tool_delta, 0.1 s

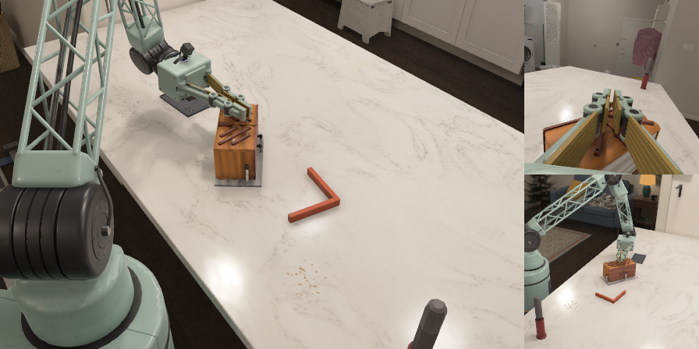R -52 670 1024, 74 10 -66, -67 -2 -75, 6. Base. Camera 822, 0 65 76, 100 0 0

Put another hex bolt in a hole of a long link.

R493501505500504502499 B500500500
